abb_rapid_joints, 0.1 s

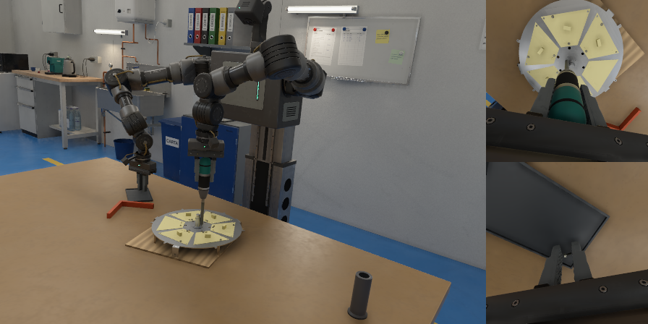R joints 77 47 -124 116 -53 -26 -38, 358 -322 775, -1 -1 -100, 19 -98 1, 16. L joints 105 19 -118 109 -64 5 43, 486 147 968, 1 0 -100, 70 -71 1, 36. Torso joints 789. Base. Camera 1362 953 1353, -77 -58 -26, -61 79 7
T_ROB_R: MoveAbsJ [76.5,46.5,-123.5,116.0,-53.3,-26.1,-37.5], vmax, fine, tool0;
T_ROB_R: g_MoveTo 16.1;
T_ROB_L: MoveAbsJ [104.5,18.6,-118.1,109.1,-63.8,5.2,43.1], vmax, fine, tool0;
T_ROB_L: g_MoveTo 35.8;
Set_torso [789.2];
Set_base [0.0,0.0,0.0];

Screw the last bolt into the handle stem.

T_ROB_R: MoveAbsJ [76.5,46.6,-123.5,116.0,-53.3,-26.1,-37.6], vmax, fine, tool0;
T_ROB_L: MoveAbsJ [104.5,18.9,-118.1,109.5,-63.8,4.8,43.3], vmax, fine, tool0;
T_ROB_L: g_MoveTo 0.0;
Set_base [0.1,-0.1,0.0];
